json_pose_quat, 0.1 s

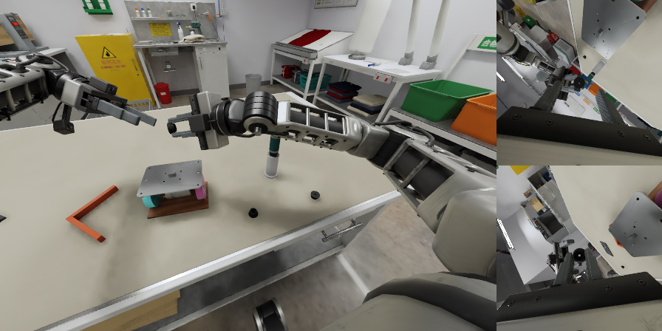R 508 4 223, 59 76 -29, -45 1 -89, 22. L 540 74 239, -45 -79 -41, 84 -22 -49, 66. Base. Head -21 42. Camera 118 -29 416, 70 -26 -67, -35 -94 0
{"right": {"position": [0.508, 0.004, 0.223], "rotation": [0.591, -0.697, 0.397, -0.084], "gripper": 0.022}, "left": {"position": [0.540, 0.074, 0.239], "rotation": [0.132, 0.578, 0.608, -0.527], "gripper": 0.066}, "base": [0.000, 0.000, 0.000], "head": [-0.361, 0.728]}

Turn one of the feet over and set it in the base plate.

{"right": {"position": [0.507, 0.003, 0.220], "rotation": [0.575, -0.720, 0.377, -0.091], "gripper": 0.000}, "left": {"position": [0.542, 0.085, 0.240], "rotation": [0.135, 0.585, 0.605, -0.522]}}
